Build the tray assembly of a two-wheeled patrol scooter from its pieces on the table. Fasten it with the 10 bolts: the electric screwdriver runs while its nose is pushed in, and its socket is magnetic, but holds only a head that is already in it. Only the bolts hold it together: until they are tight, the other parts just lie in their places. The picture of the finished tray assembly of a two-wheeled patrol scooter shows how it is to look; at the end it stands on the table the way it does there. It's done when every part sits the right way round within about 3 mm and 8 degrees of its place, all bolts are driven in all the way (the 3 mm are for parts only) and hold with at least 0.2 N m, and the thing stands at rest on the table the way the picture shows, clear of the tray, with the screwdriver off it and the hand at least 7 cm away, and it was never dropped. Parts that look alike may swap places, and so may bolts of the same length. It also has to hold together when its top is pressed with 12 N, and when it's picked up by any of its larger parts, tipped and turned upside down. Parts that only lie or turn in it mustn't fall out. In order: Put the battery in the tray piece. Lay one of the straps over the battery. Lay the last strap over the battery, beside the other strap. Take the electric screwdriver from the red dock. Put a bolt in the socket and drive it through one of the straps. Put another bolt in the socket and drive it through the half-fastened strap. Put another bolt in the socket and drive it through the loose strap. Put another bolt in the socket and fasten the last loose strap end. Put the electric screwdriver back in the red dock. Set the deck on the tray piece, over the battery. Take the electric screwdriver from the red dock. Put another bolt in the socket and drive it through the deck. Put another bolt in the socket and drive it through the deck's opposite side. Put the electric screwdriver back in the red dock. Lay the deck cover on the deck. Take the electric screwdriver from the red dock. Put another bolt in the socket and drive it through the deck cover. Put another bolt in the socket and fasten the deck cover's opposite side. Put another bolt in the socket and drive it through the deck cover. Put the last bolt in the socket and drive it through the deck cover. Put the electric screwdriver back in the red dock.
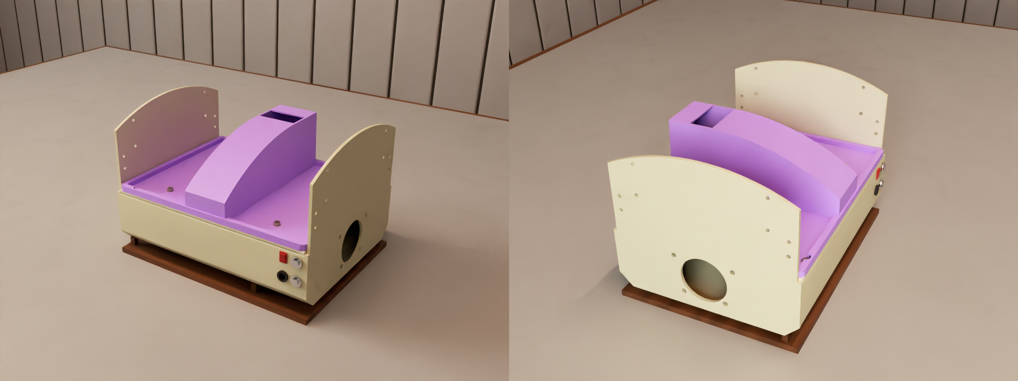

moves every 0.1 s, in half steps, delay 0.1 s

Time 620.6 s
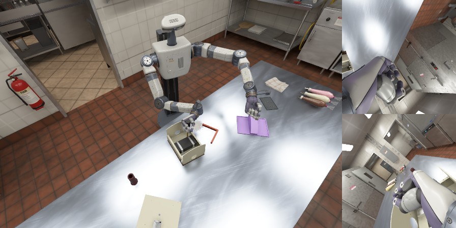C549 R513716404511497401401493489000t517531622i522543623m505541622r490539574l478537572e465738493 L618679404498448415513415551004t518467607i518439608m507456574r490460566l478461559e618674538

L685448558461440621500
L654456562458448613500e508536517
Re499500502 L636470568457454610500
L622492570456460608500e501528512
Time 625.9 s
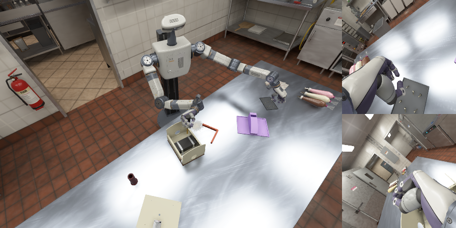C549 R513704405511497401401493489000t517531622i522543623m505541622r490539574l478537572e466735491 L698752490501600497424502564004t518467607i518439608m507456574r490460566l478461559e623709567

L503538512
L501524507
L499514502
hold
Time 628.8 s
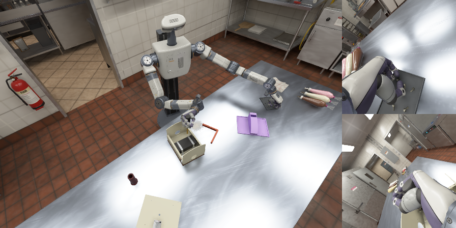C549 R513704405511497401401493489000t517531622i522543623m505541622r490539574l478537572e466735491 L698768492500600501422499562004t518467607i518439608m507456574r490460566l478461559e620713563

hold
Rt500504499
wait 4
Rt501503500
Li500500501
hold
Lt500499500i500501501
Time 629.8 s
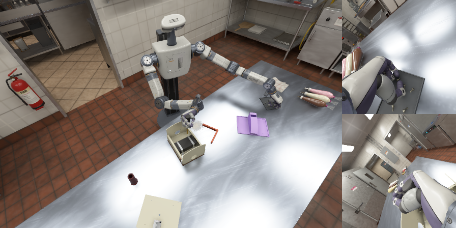C549 R513704405511497401401493489000t517531623i522543623m505541622r490539574l478537572e466735491 L698768492501600500422500562004t518467607i518440608m507456574r490460566l478461559e620713563

Lt500495500i501505500
hold
Li501505500
Li500505500
Li500505500
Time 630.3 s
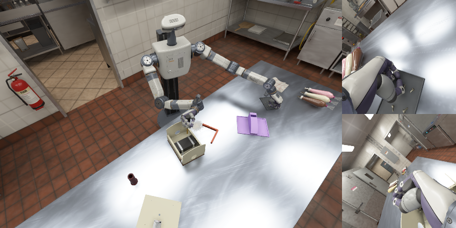C549 R513704405511497401401493489000t517531623i522543623m505541622r490539574l478537572e466735491 L698768492500600501422500562000t518462607i519445608m507456574r490460566l478461559e620713563

Lt499499500
Lt499496500
L499498502t500500499i500501500
Lt500499498i500501499m500500498r500499499l501500499
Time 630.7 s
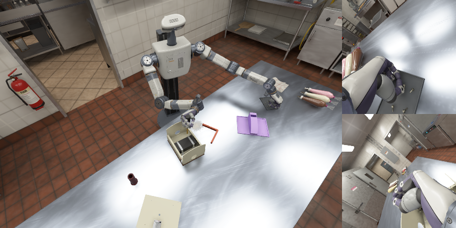C549 R513704405511497401401493489000t517531623i522543623m505541622r490539574l478537572e466735491 L698768492500600501422500562000t517461607i519448608m507456574r490460566l478461559e620713563

Rt501504499 L501506503t501499498i501503498r500499498l501499498
Lt500498499m500500497
Li500502500r500500498l500499498
Lr500500498l500500499
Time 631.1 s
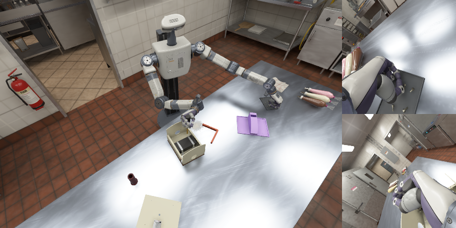C549 R513704405511497401401493489000t517531622i522543623m505541622r490539574l478537572e466735491 L698768492500600501422500562000t518462606i519448608m507456571r490459564l479460557e620713563

hold
L500504500
hold
Lm500500499
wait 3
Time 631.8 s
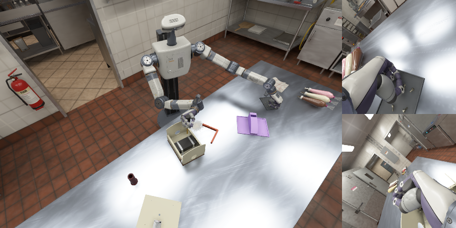C549 R513704405511497401401493489000t517531622i522543623m505541622r490539574l478537572e466735491 L698768492500600501422500562000t517462606i519449608m507456570r490460563l479460557e620713563

hold
hold
hold
Ri500498499
hold
hold
hold
hold
hold
hold
hold
hold
hold
Ri499497499
hold
hold
Ri498496498
hold
hold
hold
Rt501504499
hold
hold
hold
hold
hold
hold
hold
Rt502504499
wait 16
R500496500
R499490502 L500502500
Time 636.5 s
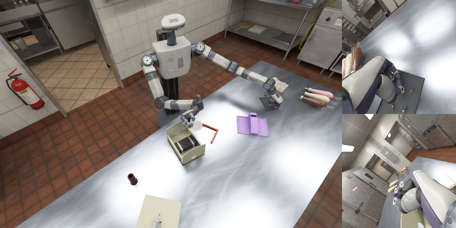C549 R513704405511497401401493489000t518532622i523543623m505541622r490539574l478537572e466735491 L698768492500600501422500562000t517462606i519449608m507456570r490460563l479460557e620713563

R500482500502498501500 L500500500
R502474501502496501500 L499494502
R507470503502494501500 L499486502
R512470508504488502500 L499478502498502499500
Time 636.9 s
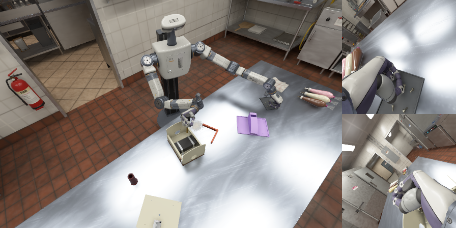C549 R513700405513497401401493487000t518532622i523543623m505541622r490539574l478537572e466735490 L698768492500600501422499562000t517462606i519449608m507456570r490460563l479460557e620713564

R518476513505482503500e486500496 L490468498496506498500
R524484516507476503500 L477460492494512495500
R533494515509470504500 L466454488491522491500t501498499
R537502515511466505500 L454450485488532488500
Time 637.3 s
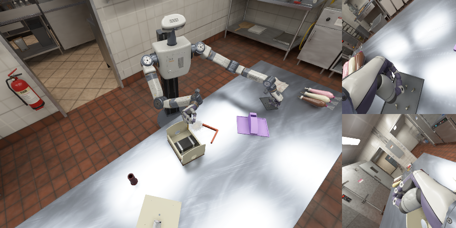C549 R518696407525500403404492475000t518532622i523543623m505541622r490539574l478537572e463735489 L696761491502600498425503566000t517462606i519449608m507456570r490460563l479460557e621713569

R538504518511464505500 L439450480483538483500
R534504521509466504500 L422458474482544483500
R534506522509466504500e472508498 L412466470480548482500
R533508520511464505500 L411474469478550481500
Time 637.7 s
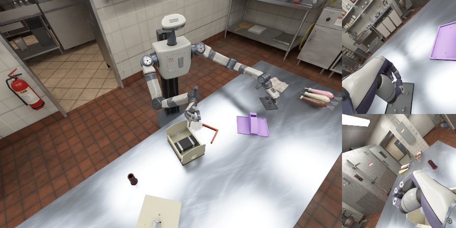C549 R528697412552508415415492448000t518532622i523543623m505541622r490539574l478537572e458738491 L681750485513598484451521584000t518462606i519449608m507456570r490459563l479460557e621715586

R534508516511464505500 L412484472478550481500
R537504515510466507500 L413492474479548479500
R538502518510464507500e473488483 L413496474479548479500
R538502518509464504500i498496498e462476469 L410500471480550482500
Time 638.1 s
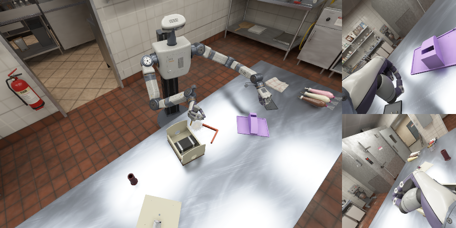C549 R535699415569515429430493429000t518532622i523543623m505541622r490539574l478537572e454738490 L664747479518592466483537591000t518462606i519449608m507456570r490459563l479460557e620717593

R538506518511464505500e464474468 L405500466478550481500
R538506518510464507500 L404500464478550481500
R535504519510464507500 L408500466479548479500
R538504518510464507500 L407500467479550479500
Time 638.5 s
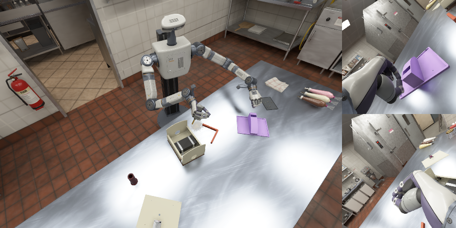C549 R544701420585522451451496413000t518532622i523542623m505541622r490539574l478537572e448734485 L644746472515583446522550584000t518462606i519449608m507456570r490459563l479460557e616723594

R537506515510466507500 L409500468481550480500
R538506513510464507500 L408502466480550482500
R534510512510464507500 L408500466478548481500
R532516511510464507500 L407498467479548479500t500498499
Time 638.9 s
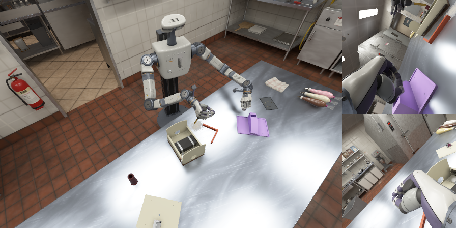C549 R553702425593527477476501403000t518532622i523542623m505541622r490539574l478537572e446730481 L623746464504572431558555560000t518462606i519449608m507456570r490459563l479460557e609733586

R531522510510464507500 L408500470482550478500
R528524506508466506500 L411500469481548480500
R522526504508470506500 L410500466481548480500
R515524501506476505500 L412498465481548480500e488496430
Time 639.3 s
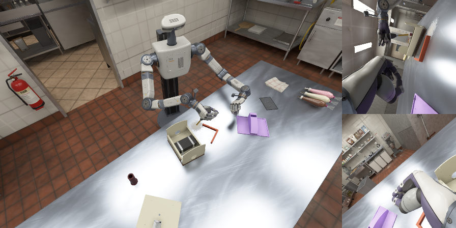C549 R561707428595531504502507400000t518532622i523542623m505541622r490539574l478537572e443725476 L602745457487561422582551526000t518462606i519449608m507456570r490460563l479460557e603737573

R511518501505482504500 L413496464481550480500
R509512500503488504500 L413498464481550480500
R504504500501494503500 L413498464481548480500
R500502500501498503500 L415496464481546480500
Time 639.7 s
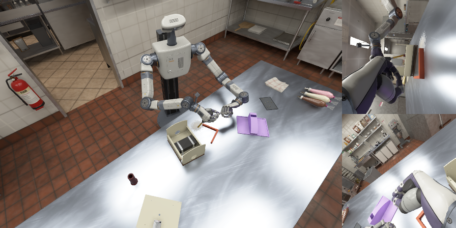C549 R564711429593532519516511402000t518532622i523542623m505541622r490539574l478537572e442720473 L580745448464552422592536482000t518462606i519449608m507456570r490460563l479460557e598735553

L424494469483540483500
L439496476487534485500
R500498500498500504500 L458498482490526489500
L471498486493516492500
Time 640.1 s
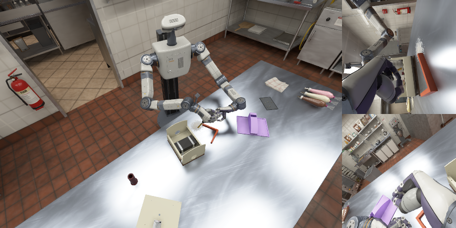C549 R564712429593533519516511402000t518532622i523542623m505541622r490539574l478537572e442720473 L565744442450548428587522455000t518461606i519449608m507456570r490460563l479460557e594731541

L484498492497508496500
L493498497
hold
hold
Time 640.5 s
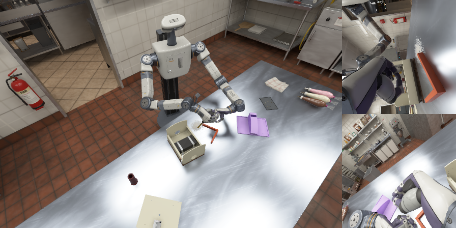C549 R564712429592534519516511402000t518532622i523542623m505541622r490539574l478537572e442720473 L561744440446548431583518447000t518461606i519449608m507456570r490460563l479460557e592729537

hold
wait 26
Li501502498
hold
hold
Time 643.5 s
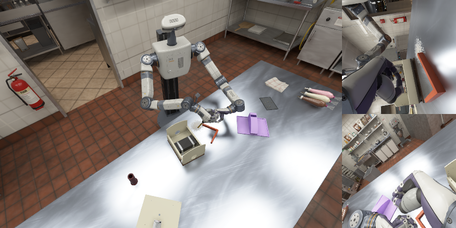C549 R564712429592533519516511402000t518532622i523542623m505541622r490539574l478537572e442720473 L561744440446548431583518448000t518461606i519449608m507456570r490460563l479460557e592729537

Li500502499
R502494501503498499500e498492495
R508486502505498494500
R514474498509496486500
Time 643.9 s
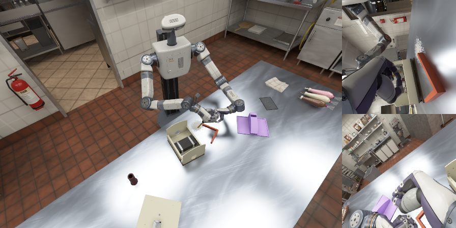C549 R564711429592533520517511402000t518532622i523542623m505541622r490539574l478537572e442720473 L561744440446548431583518448000t518461606i519449608m507456570r490460563l479460557e592729537

R524464496515492478500
R531452495521488470500
R536446495525486465500e528480491
R536450495525488465500
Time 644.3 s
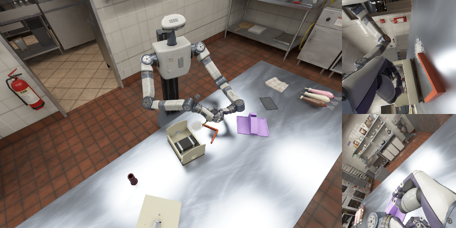C549 R569703429595514528525518405000t518532622i523542623m505541622r490539574l478537572e446718472 L561744440446548431583518448000t518461606i519449608m507456570r490460563l479460557e592729537

R533464496522490468500
R524484500516492476500
R514498502509496485500
R506508505506498492500e509510509
